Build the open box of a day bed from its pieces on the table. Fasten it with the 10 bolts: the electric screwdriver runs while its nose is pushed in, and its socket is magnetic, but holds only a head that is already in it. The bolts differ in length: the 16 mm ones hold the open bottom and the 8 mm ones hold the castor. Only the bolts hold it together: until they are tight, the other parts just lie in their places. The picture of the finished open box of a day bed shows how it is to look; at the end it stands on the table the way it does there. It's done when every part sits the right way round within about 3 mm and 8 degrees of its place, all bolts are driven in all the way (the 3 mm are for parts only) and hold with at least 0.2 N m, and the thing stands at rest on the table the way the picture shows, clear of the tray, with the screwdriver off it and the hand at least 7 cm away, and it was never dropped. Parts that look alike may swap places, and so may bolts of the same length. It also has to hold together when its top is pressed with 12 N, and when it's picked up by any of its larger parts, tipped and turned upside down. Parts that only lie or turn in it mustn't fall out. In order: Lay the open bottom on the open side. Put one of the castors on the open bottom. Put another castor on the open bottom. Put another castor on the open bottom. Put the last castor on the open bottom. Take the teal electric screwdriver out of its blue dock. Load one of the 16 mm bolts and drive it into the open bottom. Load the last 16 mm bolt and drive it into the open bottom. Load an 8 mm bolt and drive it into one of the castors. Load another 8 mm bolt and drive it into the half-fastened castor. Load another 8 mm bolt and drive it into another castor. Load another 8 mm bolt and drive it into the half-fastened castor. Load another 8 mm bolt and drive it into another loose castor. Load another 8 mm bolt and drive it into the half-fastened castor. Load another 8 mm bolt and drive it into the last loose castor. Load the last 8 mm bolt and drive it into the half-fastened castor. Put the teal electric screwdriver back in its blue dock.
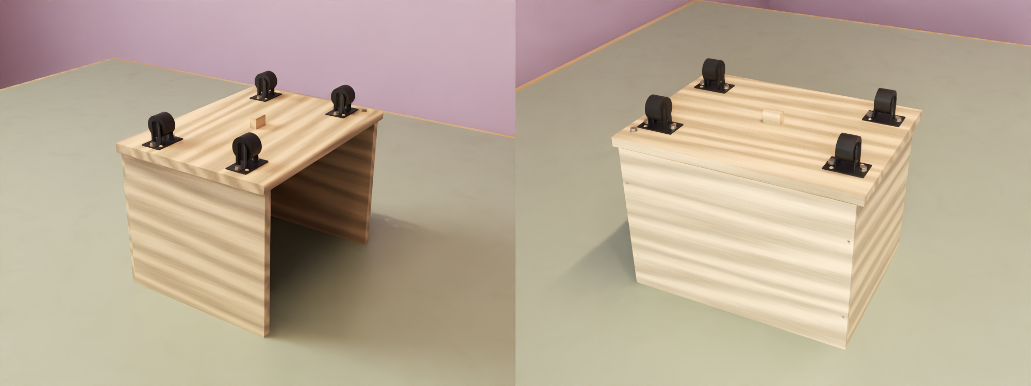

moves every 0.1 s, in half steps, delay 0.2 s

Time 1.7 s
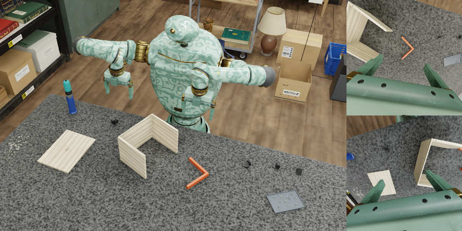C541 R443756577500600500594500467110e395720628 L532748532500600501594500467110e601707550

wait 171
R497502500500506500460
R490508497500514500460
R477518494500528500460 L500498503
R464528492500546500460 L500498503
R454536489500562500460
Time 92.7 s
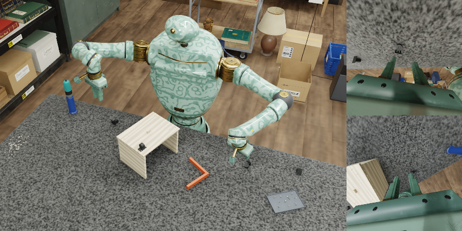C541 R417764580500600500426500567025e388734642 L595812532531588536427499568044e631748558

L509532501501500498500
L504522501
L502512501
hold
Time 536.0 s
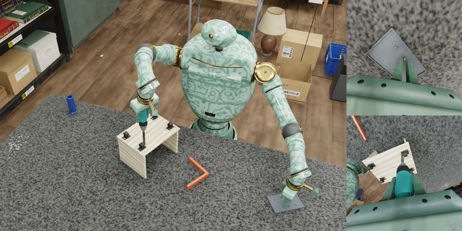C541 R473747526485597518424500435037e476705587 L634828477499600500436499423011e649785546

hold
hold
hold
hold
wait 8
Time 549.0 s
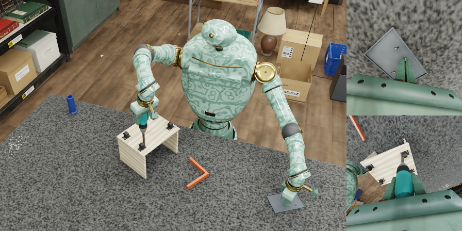C541 R473751526484597517424499435037e474706588 L634830477500600500438499421002e648786547

L455460525511462513500
L437462536517444517500
L421466544525428520500
L409468551531418522500
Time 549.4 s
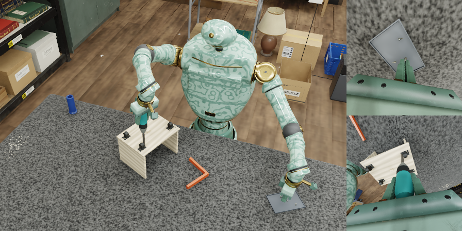C541 R473751526484597517424499435037e474707588 L627823481493600503456500410002e649784546

L403470553536416521500
L400470556543416519500
L402470558547418517500
R500510500 L403468556551418515500e503496500
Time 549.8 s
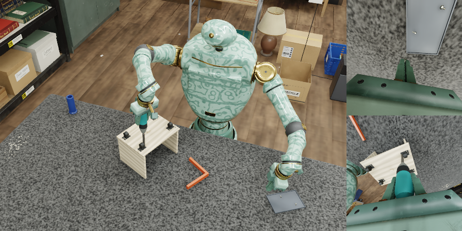C541 R473751526484597517424499435037e474707588 L611817490476596514505515401002e652782546

L403468556556420511500
L403468556560426509500
L405466557564428507500
R500510500 L405466557568430505500e492510501
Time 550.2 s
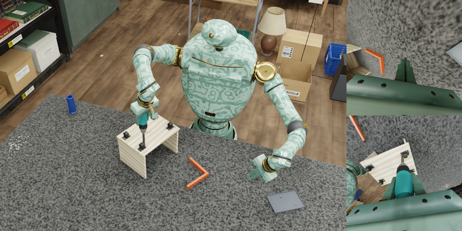C541 R473751526484597517424499435037e474707588 L588810503454584528558552437002e653780546

L406464556572436500500
L406466556574440499500
L405464553578444497500
R500510500 L405464553582446495500
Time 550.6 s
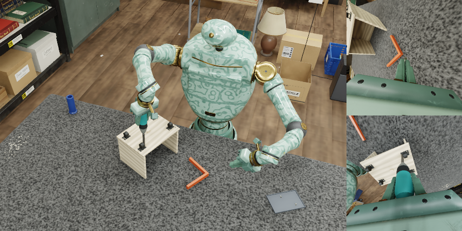C541 R473751526484597517424499435037e474707588 L568803515437567538573568501002e651782546

L407462554583452494500e473522500
L408464552585458492500
L411464552582464492500
L416464548575470492500
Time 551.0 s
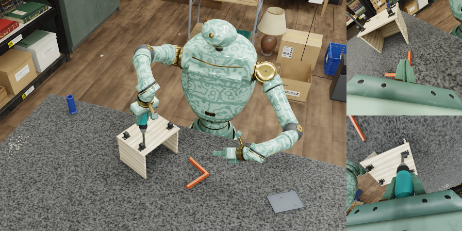C541 R473751526484597517424499435037e474707587 L549795526424545546564545562002e645785545

R499510502 L431466541558478495500
L446468530540486496500
R500510500 L464476519521492498500
R500510500 L480484510
